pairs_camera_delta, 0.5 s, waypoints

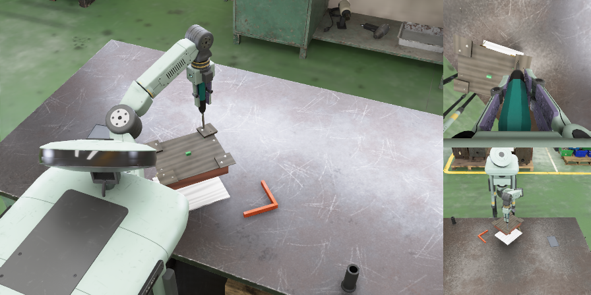R -70 -168 1781, 0 73 68, 76 -44 47, 27. Base. Camera 1448, -1 -73 -69

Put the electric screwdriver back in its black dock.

position x=+4 y=+1 z=-5 rotation rx=+0.7 ry=+0.2 rz=-0.3 grip=-27
